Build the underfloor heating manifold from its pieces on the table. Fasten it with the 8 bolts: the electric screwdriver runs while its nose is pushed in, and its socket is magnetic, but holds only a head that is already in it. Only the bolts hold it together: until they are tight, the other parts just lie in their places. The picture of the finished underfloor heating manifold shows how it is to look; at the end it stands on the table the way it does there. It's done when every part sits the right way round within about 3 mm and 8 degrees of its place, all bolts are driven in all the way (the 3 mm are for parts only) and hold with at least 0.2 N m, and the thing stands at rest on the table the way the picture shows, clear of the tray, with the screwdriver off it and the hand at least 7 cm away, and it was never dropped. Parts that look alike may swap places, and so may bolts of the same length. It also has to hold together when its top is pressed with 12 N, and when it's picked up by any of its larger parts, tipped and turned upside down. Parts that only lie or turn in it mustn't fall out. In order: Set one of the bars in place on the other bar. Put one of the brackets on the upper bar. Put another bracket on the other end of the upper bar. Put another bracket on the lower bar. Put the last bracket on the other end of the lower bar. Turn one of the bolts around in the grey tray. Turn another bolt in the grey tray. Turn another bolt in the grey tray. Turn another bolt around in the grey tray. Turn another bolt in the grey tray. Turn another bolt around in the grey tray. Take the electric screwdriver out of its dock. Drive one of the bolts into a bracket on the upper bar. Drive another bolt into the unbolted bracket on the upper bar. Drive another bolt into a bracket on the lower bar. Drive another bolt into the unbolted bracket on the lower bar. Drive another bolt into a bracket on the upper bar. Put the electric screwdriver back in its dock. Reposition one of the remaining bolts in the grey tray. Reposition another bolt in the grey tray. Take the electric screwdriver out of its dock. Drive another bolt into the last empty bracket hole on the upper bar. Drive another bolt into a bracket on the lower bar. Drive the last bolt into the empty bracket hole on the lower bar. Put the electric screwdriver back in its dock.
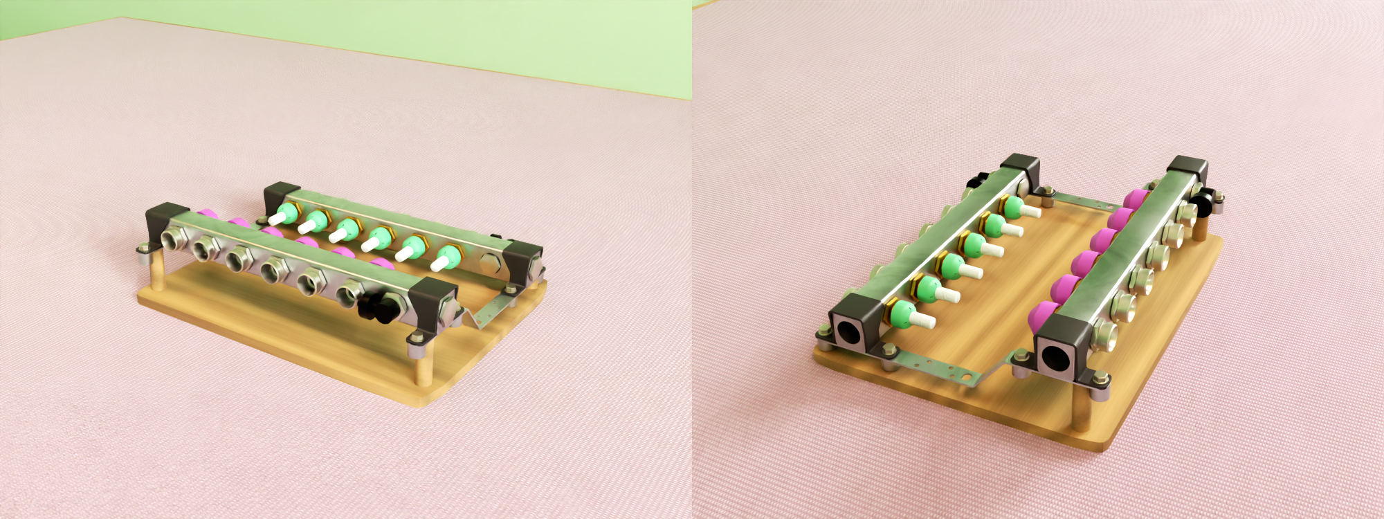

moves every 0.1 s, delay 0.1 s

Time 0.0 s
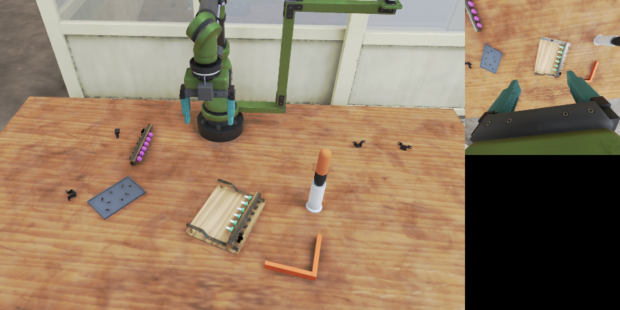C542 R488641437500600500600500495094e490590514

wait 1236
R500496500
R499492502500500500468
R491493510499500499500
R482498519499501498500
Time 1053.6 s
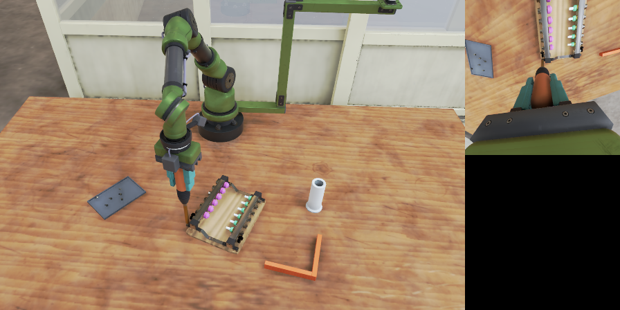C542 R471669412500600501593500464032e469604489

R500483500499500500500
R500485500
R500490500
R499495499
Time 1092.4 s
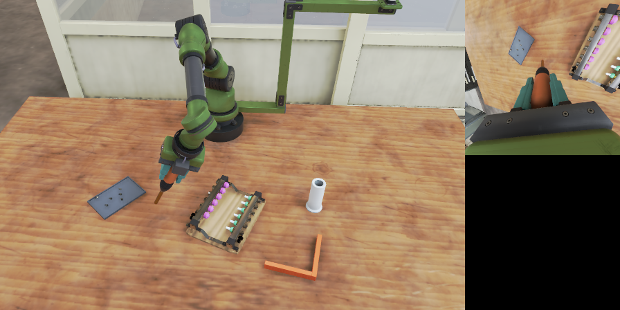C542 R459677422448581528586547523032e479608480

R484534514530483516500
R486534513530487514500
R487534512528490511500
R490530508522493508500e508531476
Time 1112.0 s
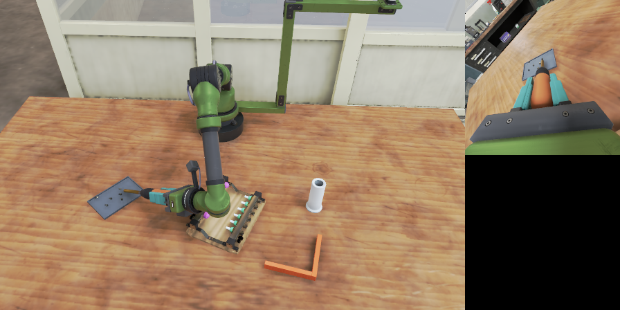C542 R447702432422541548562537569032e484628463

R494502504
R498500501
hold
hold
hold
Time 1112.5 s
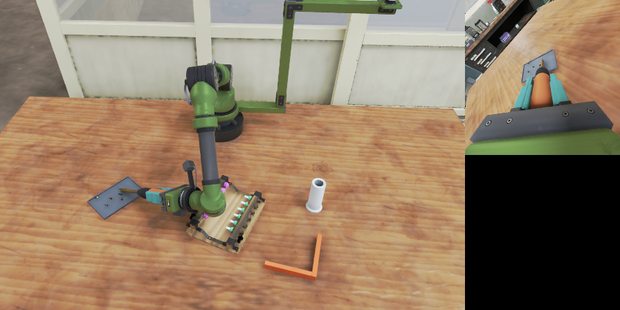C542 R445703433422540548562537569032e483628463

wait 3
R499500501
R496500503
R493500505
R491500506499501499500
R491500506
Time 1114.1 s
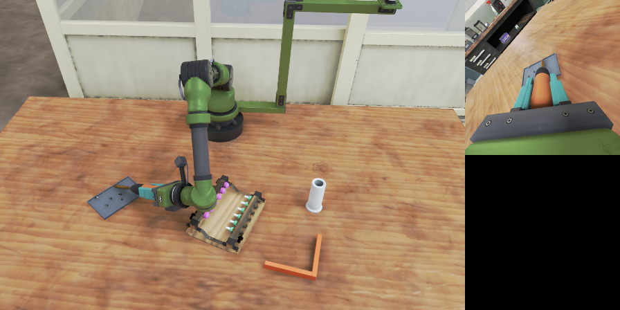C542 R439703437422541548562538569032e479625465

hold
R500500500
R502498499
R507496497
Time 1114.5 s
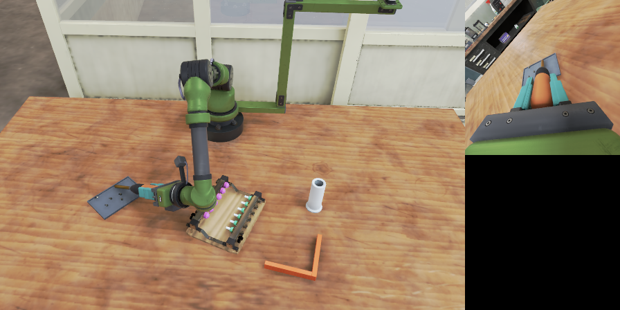C542 R440703437422541548562537569032e480625465

R512493494
R513492493
R510493494
R506496496
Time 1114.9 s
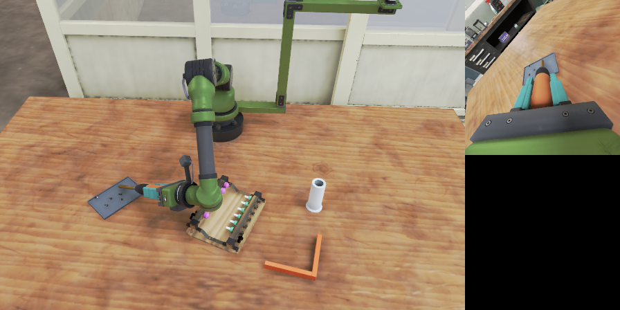C542 R444700434423542548563537568032e483625465

R502498498501500501500
Re497501500
hold
hold
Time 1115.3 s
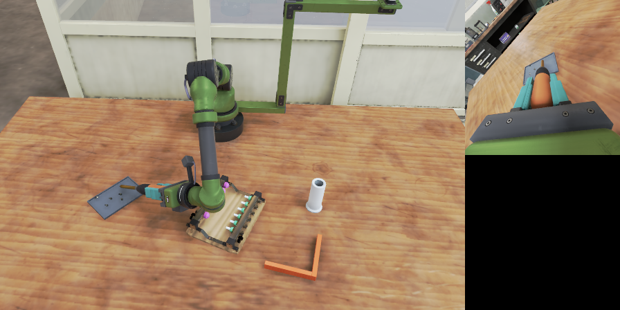C542 R445700434423541548562537569032e483625464

hold
hold
hold
hold
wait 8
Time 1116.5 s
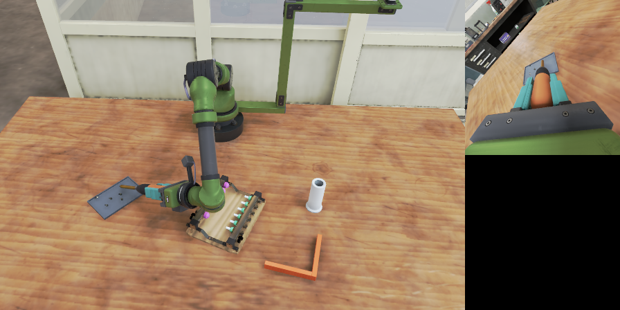C542 R445700434423541548562537569032e483625464

hold
hold
hold
hold
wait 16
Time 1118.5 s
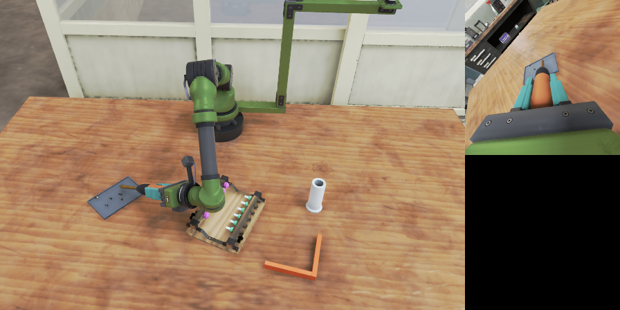C542 R445700434423541548562537569032e483625464

hold
hold
hold
hold
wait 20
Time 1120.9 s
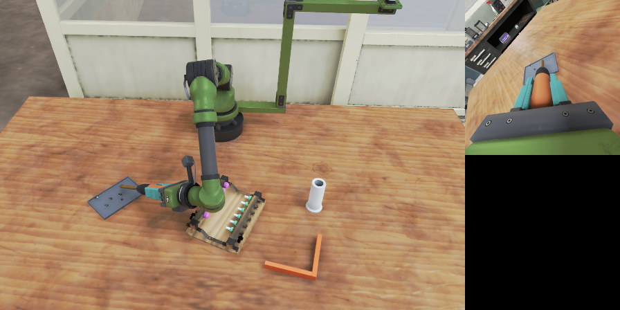C542 R445700434423541548562537569032e483625464

hold
hold
hold
hold
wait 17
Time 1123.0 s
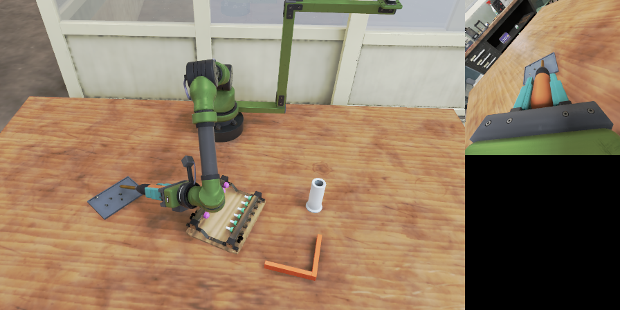C542 R445700434423541548562537569032e483625464

hold
hold
hold
hold
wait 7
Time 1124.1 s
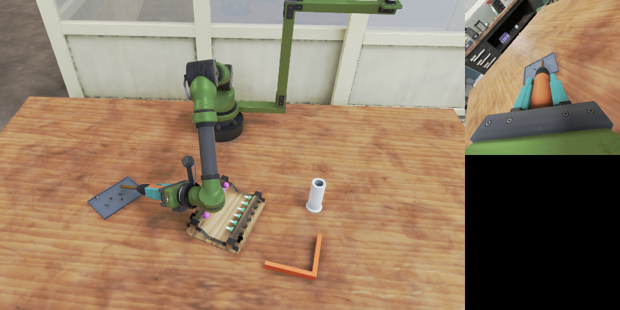C542 R445700434423541548562537569032e483625464

hold
hold
hold
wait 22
R501497500
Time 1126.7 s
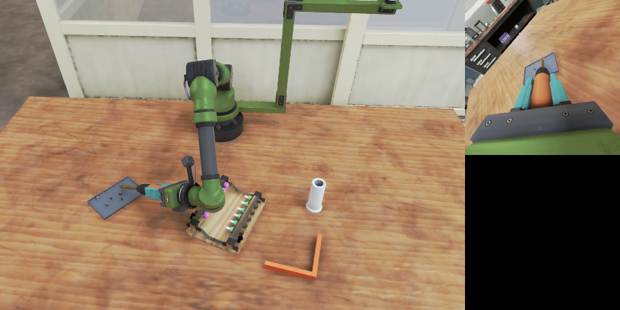C542 R445700434423541548562537569032e483625464

R501492500
R502484498498500500500
R507474495494500499500
R515466490489500497500
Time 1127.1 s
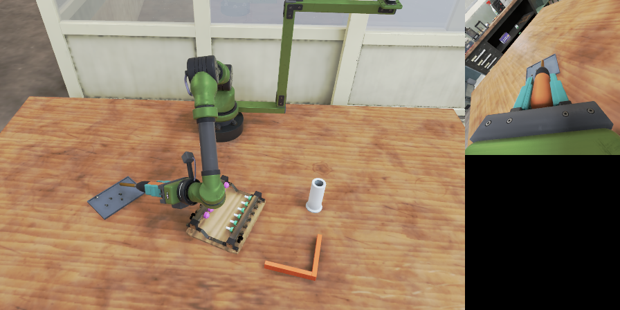C542 R447691432423545546563541566032e484621467

R524463486484501494500e501473521
R531462481480502492500
R536464477478503490500
R539467474477504488500
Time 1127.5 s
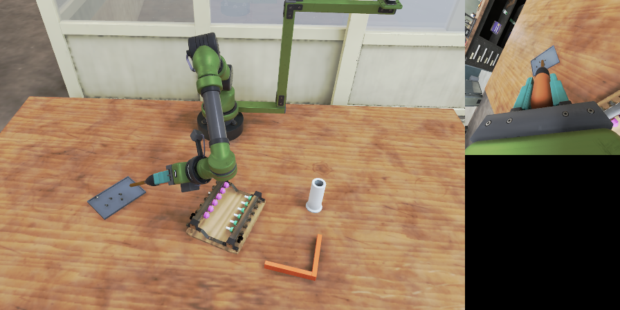C542 R461676424432567531571549550032e485611476

R539471473477506486500
R539475473478508484500
R540478473480510482500
R541482472482511481500
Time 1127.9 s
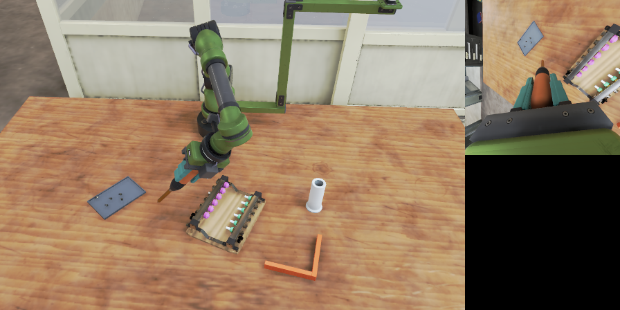C542 R476666413452586516586543528032e486607479

R543485472484512479500e495507493
R545491472486513477500
R545499474490514477500
R542509477493512480500
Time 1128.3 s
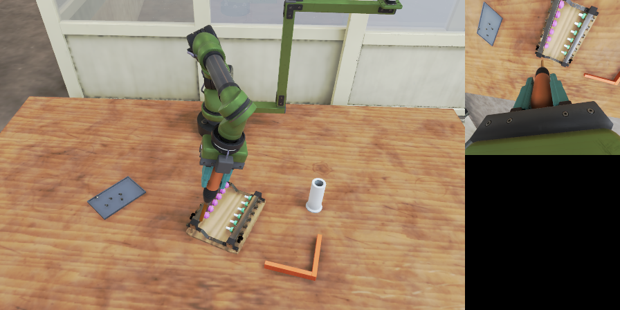C542 R495662402484599503599516504032e484612475

R531517483496509485500
R519520490498505490500
R509517495
R503512498500501499500
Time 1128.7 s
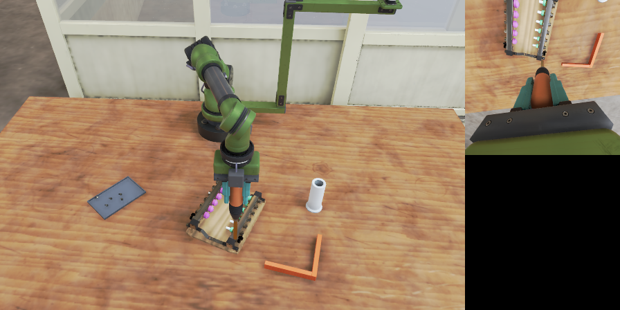C542 R505670397500600500600500495032e483616471

hold
hold
hold
hold
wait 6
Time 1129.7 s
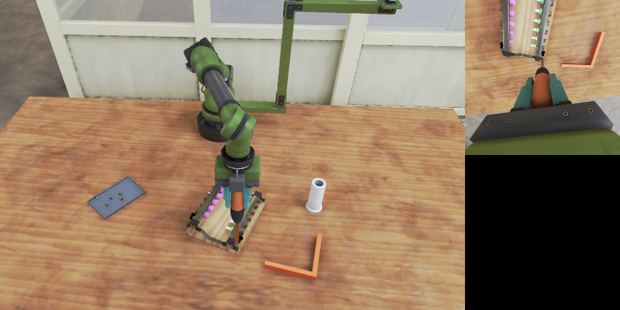C542 R505671397500600500600500494032e483616471

hold
hold
hold
hold
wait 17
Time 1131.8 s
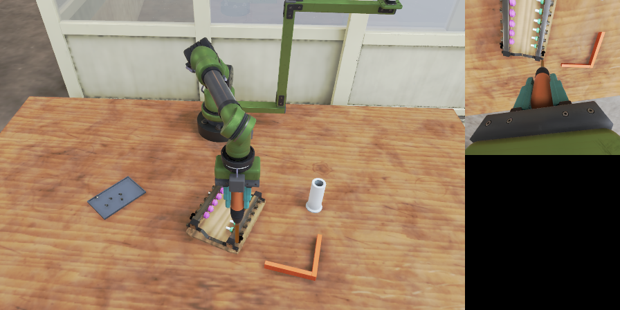C542 R505671397500600500600500494032e483616471

hold
hold
hold
hold
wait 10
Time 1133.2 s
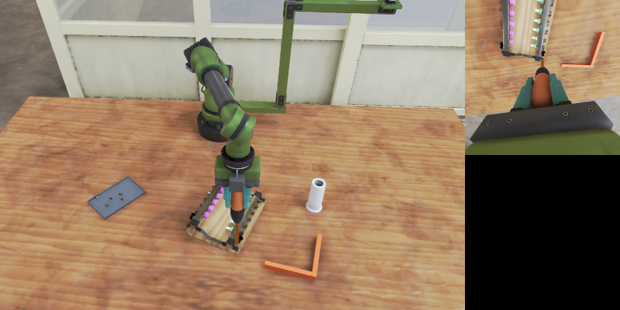C542 R505671397500600500600500494032e483616471

hold
hold
hold
hold
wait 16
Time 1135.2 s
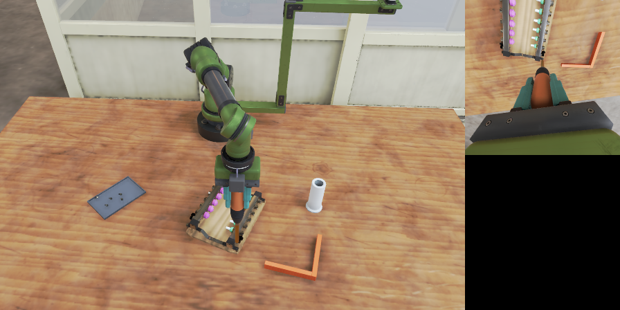C542 R505671397500600500600500494032e483616471

hold
hold
hold
hold
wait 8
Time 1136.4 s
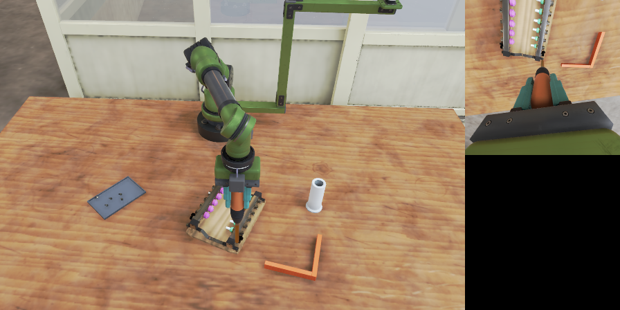C542 R505671397500600500600500494032e483616471

hold
hold
hold
hold
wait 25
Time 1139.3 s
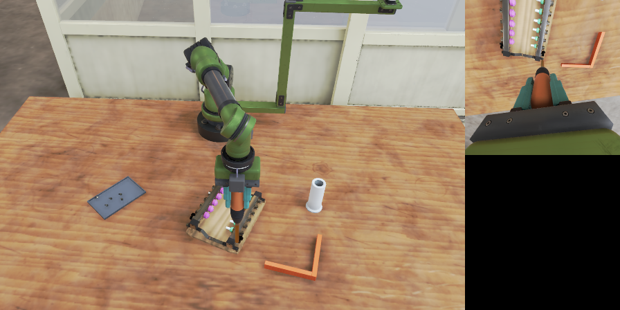C542 R505671397500600500600500494032e483616471

hold
R500500500
R500501501
R500504501
R500506499
R500508499
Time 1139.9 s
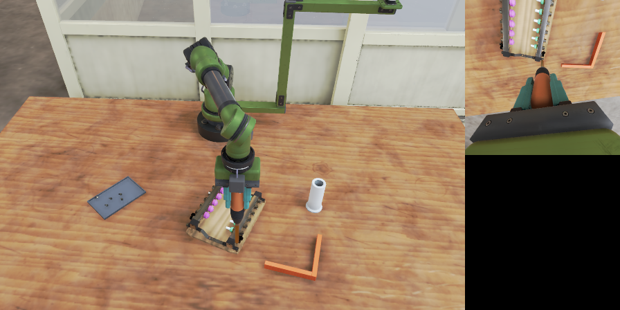C542 R505672397500600500600500494032e482616471

R500508500
R500506500
R500504500
R500502501
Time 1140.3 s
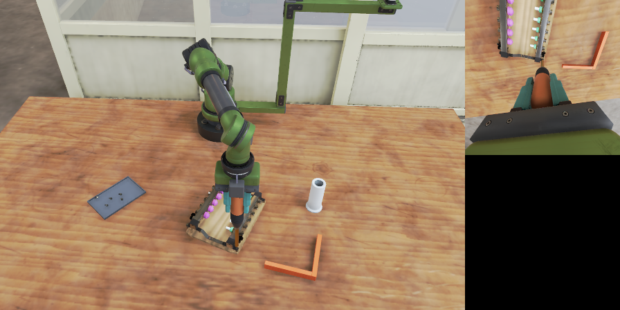C542 R505676396500600500600500494032e482617471

hold
R500500500
hold
hold
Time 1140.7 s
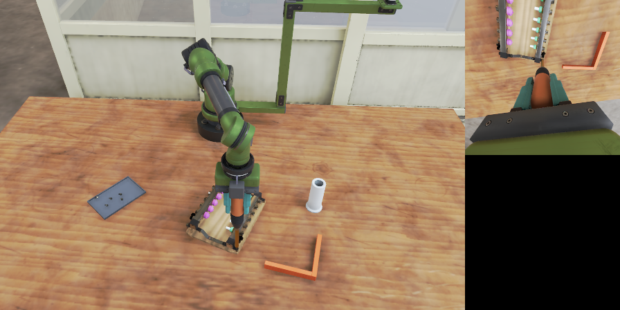C542 R505676397500600500600500494032e482617471

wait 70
R500499499
R500500498
R500501498
R500501499
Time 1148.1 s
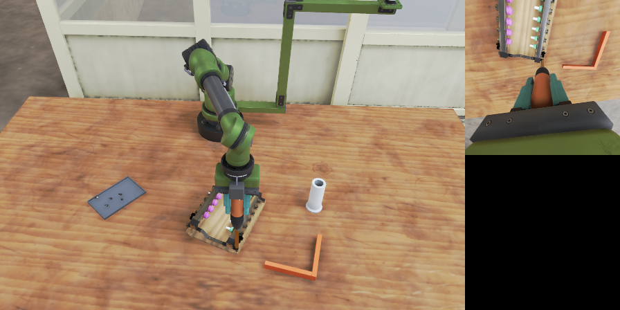C542 R505677396500600500600500494032e482617470

hold
hold
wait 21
R500500501
hold
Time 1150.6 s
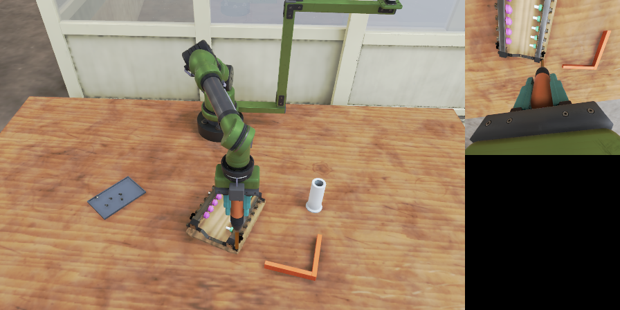C542 R505677396500600500600500494032e482617470

hold
R500500500
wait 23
R500500501
hold
